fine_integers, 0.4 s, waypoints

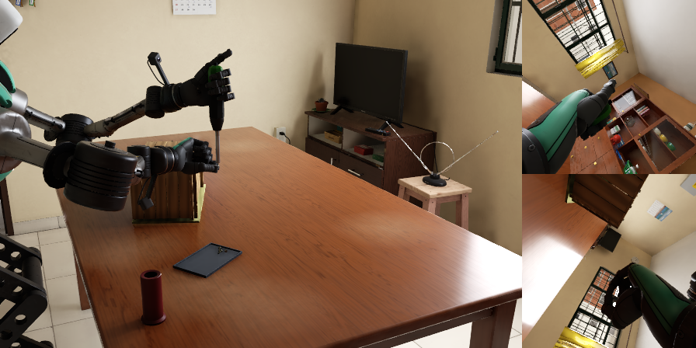R 580 -67 209, 96 -23 -18, 24 97 0, 0, tips 19 39 106, 19 52 108, 7 45 63, -10 43 56, -22 42 51. L 574 -116 429, 8 -97 23, -98 -12 -15, 0, tips 66 -95 79, 21 -37 81, 6 -28 70, -11 -29 70, -29 -44 75. Base. Camera 156 -1243 582, 39 87 -30, 91 -41 0
57952,-6655,20872,2074,17422,-1767,0,1892,3948,10599,1946,5219,10765,657,4523,6252,-1014,4272,5561,-2184,4168,5059,57352,-11558,42936,10290,-10997,15053,0,6617,-9485,7910,2126,-3672,8145,551,-2800,7034,-1054,-2904,7004,-2864,-4350,7540,0,0,0

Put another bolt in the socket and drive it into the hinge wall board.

57940,-6652,20943,2076,17417,-1764,0,1827,4336,10390,1933,4945,10572,660,4445,6317,-1027,4297,5529,-2125,4121,5085,57459,-11564,43350,10331,-11029,15056,0,6405,-9557,7976,2126,-3648,7916,551,-3029,6560,-1058,-3036,6646,-2866,-4334,7475,-11,3,-1
